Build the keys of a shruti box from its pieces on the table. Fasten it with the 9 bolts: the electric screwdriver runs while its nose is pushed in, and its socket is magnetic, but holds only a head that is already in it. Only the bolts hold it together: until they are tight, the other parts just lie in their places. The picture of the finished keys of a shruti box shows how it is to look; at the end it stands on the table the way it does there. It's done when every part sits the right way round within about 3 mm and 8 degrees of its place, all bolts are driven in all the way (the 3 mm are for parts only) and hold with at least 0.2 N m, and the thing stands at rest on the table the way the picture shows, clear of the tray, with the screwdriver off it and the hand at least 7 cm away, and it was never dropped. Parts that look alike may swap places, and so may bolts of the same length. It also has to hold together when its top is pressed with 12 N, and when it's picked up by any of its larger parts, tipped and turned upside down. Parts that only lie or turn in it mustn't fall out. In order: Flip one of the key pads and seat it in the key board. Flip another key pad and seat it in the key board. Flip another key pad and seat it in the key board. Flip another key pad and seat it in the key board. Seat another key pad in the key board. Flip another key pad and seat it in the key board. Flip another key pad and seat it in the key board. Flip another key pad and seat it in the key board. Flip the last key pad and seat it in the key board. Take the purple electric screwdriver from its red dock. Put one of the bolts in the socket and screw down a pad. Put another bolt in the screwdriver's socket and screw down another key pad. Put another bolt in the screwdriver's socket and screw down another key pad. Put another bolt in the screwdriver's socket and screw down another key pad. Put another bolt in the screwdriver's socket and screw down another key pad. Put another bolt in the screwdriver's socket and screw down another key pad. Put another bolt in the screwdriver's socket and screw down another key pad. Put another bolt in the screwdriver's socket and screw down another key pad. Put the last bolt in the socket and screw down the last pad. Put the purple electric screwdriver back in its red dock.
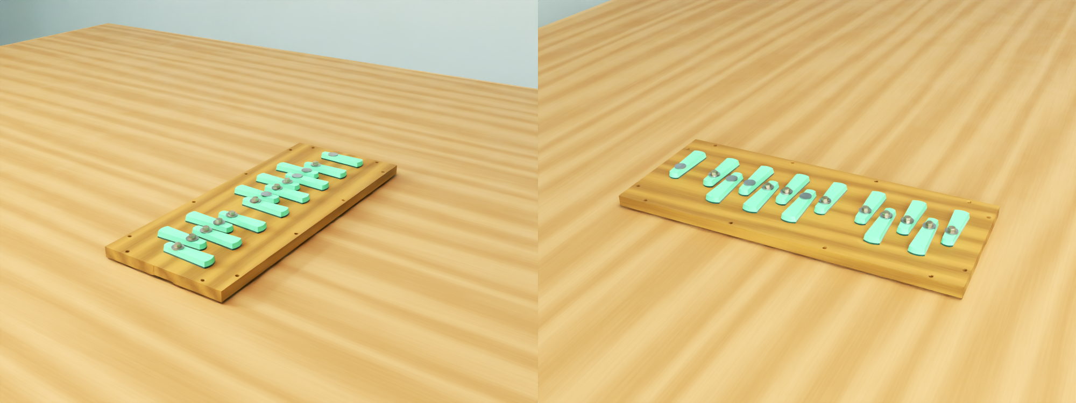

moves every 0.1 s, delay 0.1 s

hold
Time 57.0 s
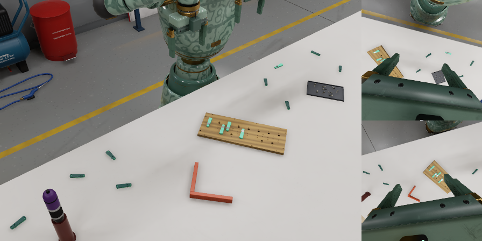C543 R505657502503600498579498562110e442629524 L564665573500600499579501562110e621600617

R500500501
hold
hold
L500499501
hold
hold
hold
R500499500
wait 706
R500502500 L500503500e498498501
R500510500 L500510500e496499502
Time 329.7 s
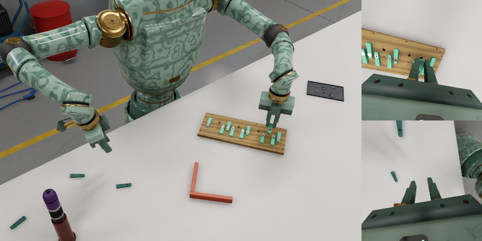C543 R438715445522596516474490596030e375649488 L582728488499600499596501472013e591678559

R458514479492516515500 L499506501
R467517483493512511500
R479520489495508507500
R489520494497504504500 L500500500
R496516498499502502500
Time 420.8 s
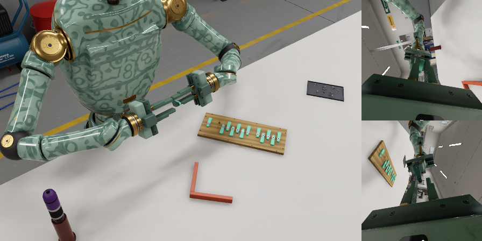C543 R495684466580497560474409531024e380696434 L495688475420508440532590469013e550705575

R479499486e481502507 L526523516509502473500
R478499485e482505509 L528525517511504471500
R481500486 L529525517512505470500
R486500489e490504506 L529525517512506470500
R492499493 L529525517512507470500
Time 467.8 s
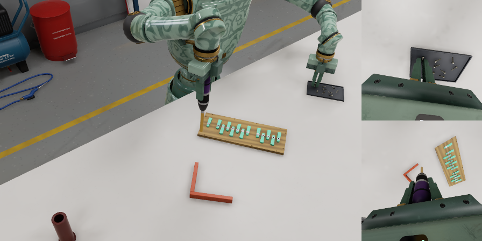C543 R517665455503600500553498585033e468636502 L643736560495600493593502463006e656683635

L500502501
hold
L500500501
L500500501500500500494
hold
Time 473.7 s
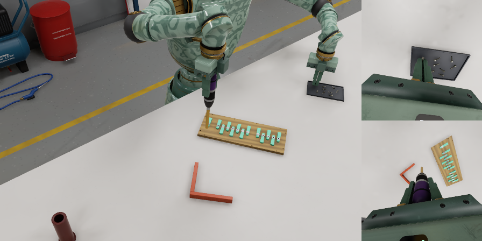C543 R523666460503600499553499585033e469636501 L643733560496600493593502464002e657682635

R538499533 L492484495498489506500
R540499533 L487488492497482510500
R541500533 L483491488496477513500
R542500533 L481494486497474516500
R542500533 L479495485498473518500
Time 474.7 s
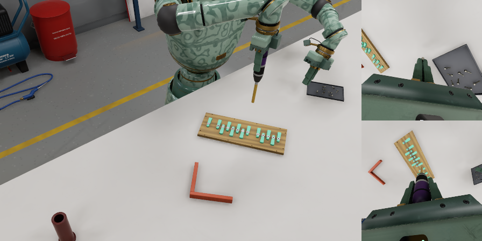C543 R567668497503600500553499585033e498628501 L624724546459586470575550543002e656684633

R540499533 L480493486505476521500
R540500535 L479493486506478522500
R539502535 L479494485507478523500
R536503532 L480495485508479524500
R531505527 L480495486509480524500
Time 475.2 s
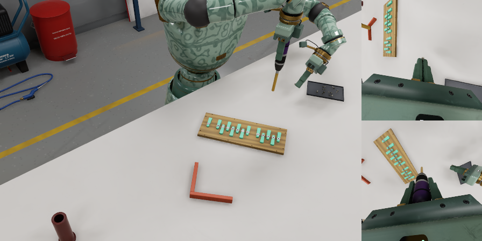C543 R588669515502600500553499585033e518625507 L613721537441570459526564572002e653688631

R523507519 L480493486510481524500
R514508512500500499500 L480493486511483525500
R506507506 L481493485512484526500
R501505502 L481493485513485526500
R500502501 L481493486513486526500
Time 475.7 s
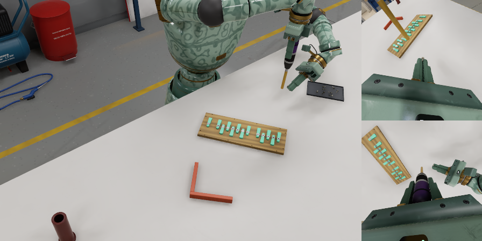C543 R595673520503600500553498585033e525627510 L605717530429551452478549584002e650693629

L482493486514488526500
L482495487514490526500
L483497488513492524500
L486500491510494519500
L490502494507495514500
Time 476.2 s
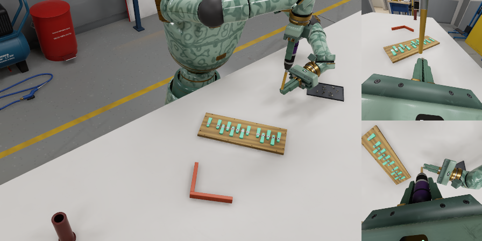C543 R595674521503600500553498585033e525627510 L595715522419527447447507585002e644700624

L495504497504497507500
L498503500502499503500
hold
L500500501
hold
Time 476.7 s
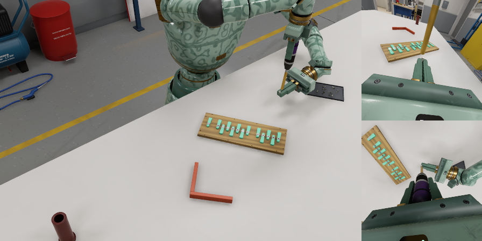C543 R595674521503600500553498585033e525627510 L594716521419523446445500583002e642702623

L499500500
hold
hold
L500499501
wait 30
R499500501
R498502501
R497504501
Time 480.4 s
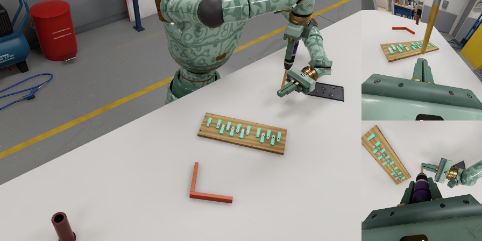C543 R595674521503600500553498585033e525627509 L594717521419523446445500583002e642702623

R497505502
R497504502
R498502502
R499501501
hold
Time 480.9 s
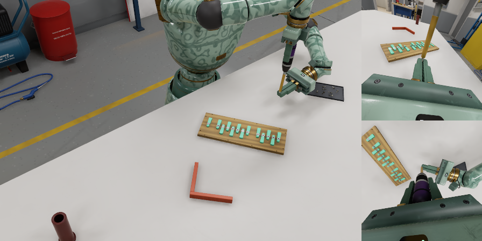C543 R594677521503600500553498585033e524629509 L594717521419523446445500583002e642702623

hold
R500499500500498500500
R499499500500490500500
R499499501500484500500
R499499501500481499500
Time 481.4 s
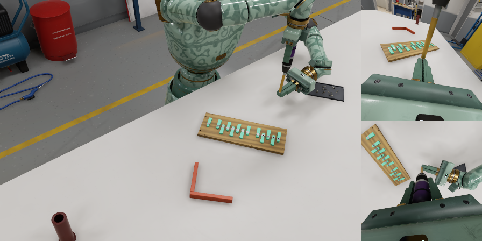C543 R594677521503600500544498590033e524630508 L594717521419523446445500583002e642702623

R500499501500481500500e502511497
R500499500500481500500 Le499501500
R500500500500480500500
R499498501500480499500
R499500501500485500500
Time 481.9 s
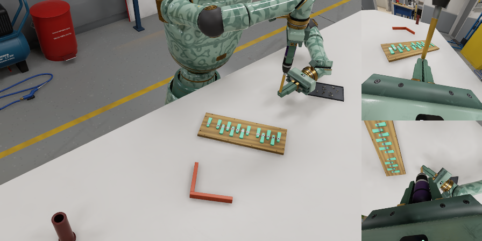C543 R594677521503600502514498599033e525634507 L594716521419523446445500583002e642702623

R500499500500497500500
R500499501500505500500
R499498501499505499500
hold
R500499500500501500500
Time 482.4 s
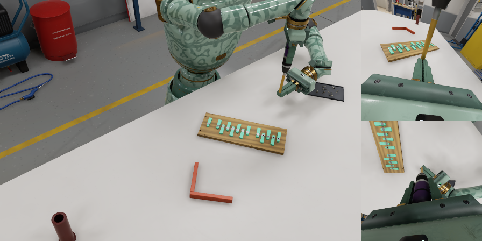C543 R594678521503600502506498600033e525635507 L594717521419523446445500583002e642702623

hold
hold
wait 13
R499498501
R499497501
hold
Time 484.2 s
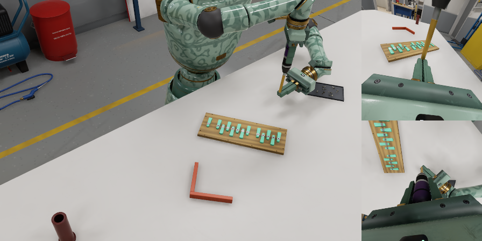C543 R594678521503600502507498600033e525635507 L594717521419523446445500583002e642702623

hold
hold
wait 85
L499500500500500500514
L499500500500500500508
hold
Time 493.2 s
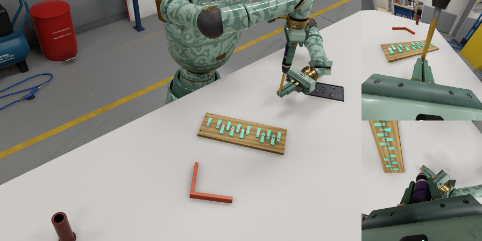C543 R594678521503600502507498600033e525635507 L594717521419523446445500583012e642702623

hold
R499498501 L500498501
R499495501 L502498502
R499492500 L506498504500500499500
R496489498 L512498508501500497500
R490488495500502500500 L518498511502500493500
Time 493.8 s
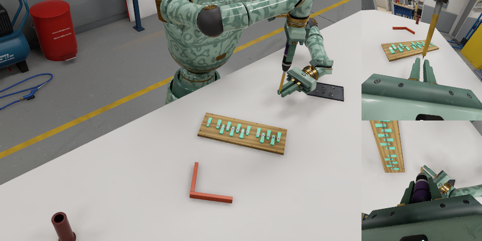C543 R594676521503600502507498600033e525634507 L596716522419524446445500583010e642702624

R479491491500504500500 L524500516504501486500
R470497486500506500500 L529502519507501480503
R461504482500508500500e462505485 L533504521509501475503
R455508479500510501500 L536506523510503471503
R452510478500510501500 L538505524511504470495
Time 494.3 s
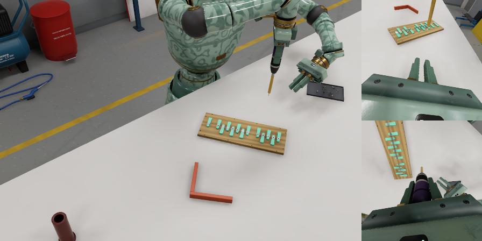C543 R577675512504600501519498598033e507633501 L612718533434559453448510585013e654686631

R452509478500510500500 L540504524512504469500
R452508480500510500500 L541505524513504469500
R452508481501510501500 L542505525514505470500
R452509481500510501500 L541505526515506471500
R454510481500510501500 L541504526515506471500
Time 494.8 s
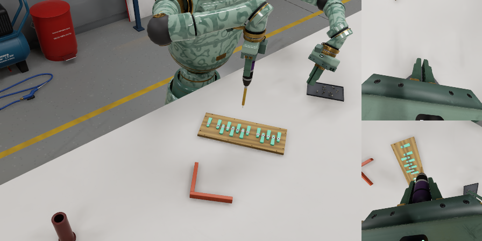C543 R552680501504600501537498593033e481637498 L634722546474593476462513592006e660670631

R458512482500509501500 L540502526516506471500
R464514484500508501500 L539502525516506473500
R474515488500505500500 L533506521514505478500
R484514492500503500500 L525510516511504483500
R493510496 L515514510507503489500
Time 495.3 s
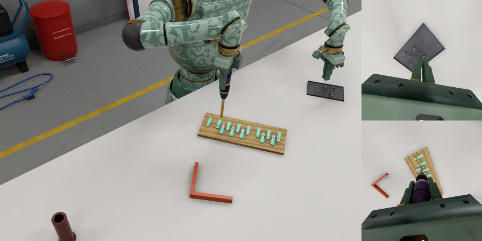C543 R537687494504600500547498588033e467642501 L652724557512599499474504596006e660662629

R497506499 L507514505504502494500
R499502500 L502512503
L500507502
L499503501
hold
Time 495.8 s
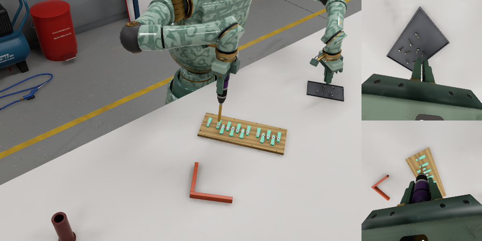C543 R535690493503600500548498588033e465645501 L655730559520598504477501597006e660664627

hold
hold
hold
hold
hold
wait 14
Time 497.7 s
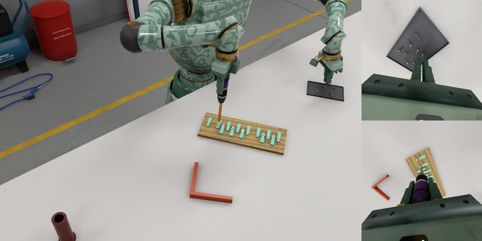C543 R535690493503600500548498588033e465645501 L655730559520598504477501597006e660664627

hold
hold
hold
hold
hold
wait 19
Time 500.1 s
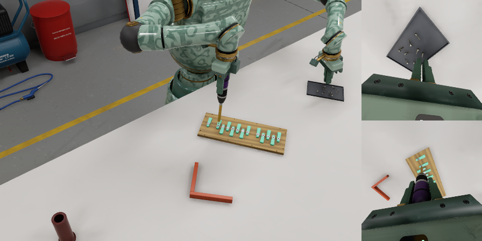C543 R535690493503600500548498588033e465645501 L655730559520598504477501597006e660664627

hold
hold
hold
hold
hold
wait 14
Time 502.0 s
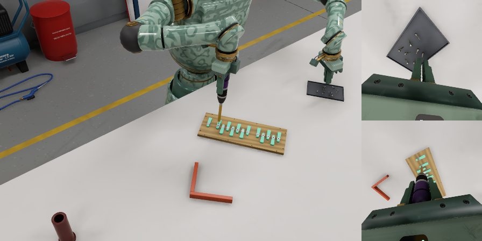C543 R535690493503600500548498588033e465645501 L655730559520598504477501597006e660664627

hold
hold
hold
hold
hold
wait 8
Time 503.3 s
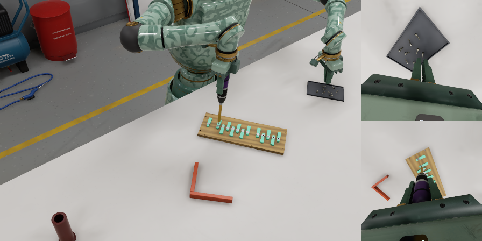C543 R535690493503600500548498588033e465645501 L655730559520598504477501597006e660664627

hold
hold
hold
hold
hold
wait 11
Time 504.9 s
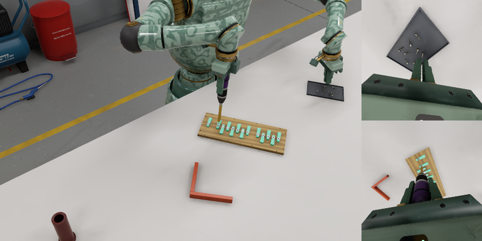C543 R535690493503600500548498588033e465645501 L655730559520598504477501597006e660664627

hold
hold
hold
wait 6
L500500501500499500500
R499500501 L500502501500498499500
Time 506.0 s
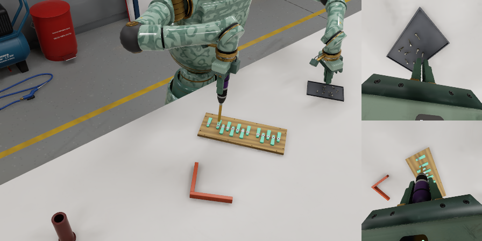C543 R535690493503600500548498588033e465645501 L655730559520598504476501597006e660664627

R499502501 L500505501500497498500
R499503501 L500508501501495497500
R499502501 L500509501501494497500
R499501501 L500508501501496497500
R499500500 L500507501500497498500
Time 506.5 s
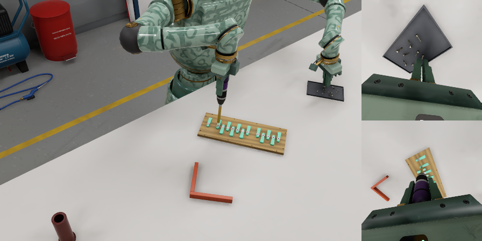C543 R535692493503600500548498588033e464645501 L655734559523597507469501595006e659665625

R500500500 L499505500
R500500500 L499503500
R500501501 L500502500
R499501501 L500501501
hold
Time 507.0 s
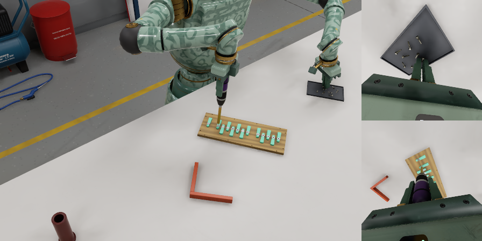C543 R535693493503600500548498588033e464646501 L655736559524597507467501594005e658667624

R499499501
L500500501500500500495
hold
hold
hold
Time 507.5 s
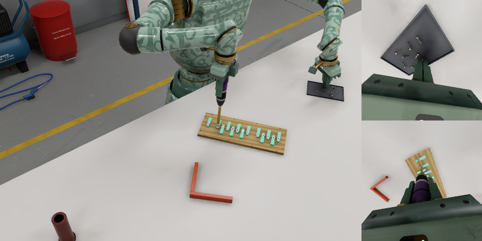C543 R535693493504600500548498588033e464646501 L655736559524597507467501594002e658667624

hold
hold
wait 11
R500500500
R501502500
R501503500
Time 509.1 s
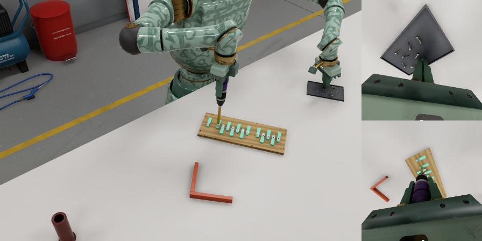C543 R535694493503600500548498588033e464646501 L655736559524597507467501594002e659667624

R500502500
hold
R500500500
hold
hold
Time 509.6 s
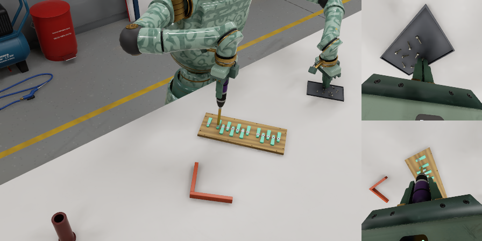C543 R535695493503600501548498588033e465647501 L655736559524597507467501594002e658667624

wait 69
R500501500
R500502500
R500503500
hold
hold
hold
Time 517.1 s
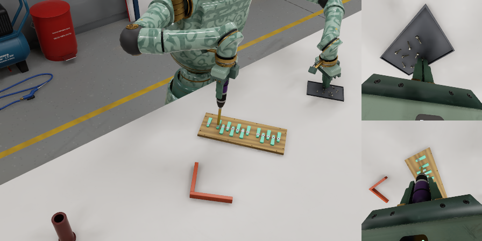C543 R535695493503600501548498588033e465647501 L655736559524597507467501594002e658667624

hold
hold
hold
R500502500
R500503500 L500499500
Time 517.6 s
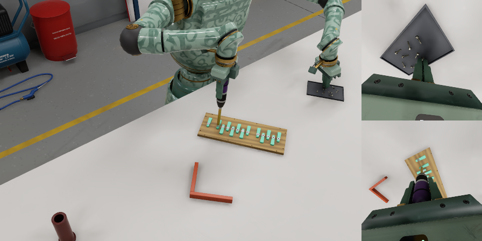C543 R535695493503600501548498588033e465647501 L655736559524597507467501594002e658667624

L500496500
L500490499
R500503500 L499484499500500501500
L493481496498500504500
L485481491495499508500
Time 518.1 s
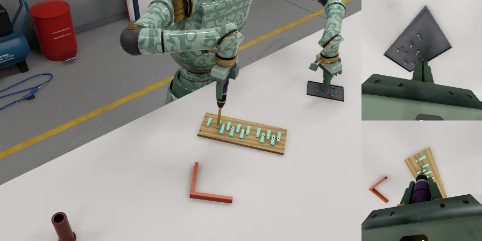C543 R535696493503600501548498588033e465647501 L654730559522597506467502595002e659664625

L475485484491497514500
R499503500 L464489478488496521500
L456491473485496526500
R500503500 L451491470484495528500
L449490468484495529500
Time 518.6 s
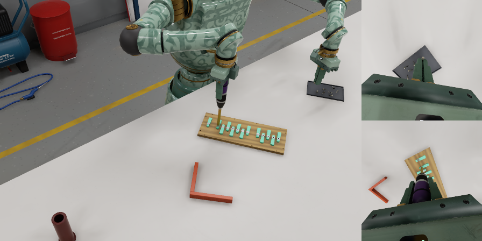C543 R535696493503600501548498588033e464647501 L635724546486598484459508591002e659667626

R500503500 L449490468484496531500
L450489469484496531500
L451488470485496531500
R500504500 L452489471486497531500
L454490472487497531500
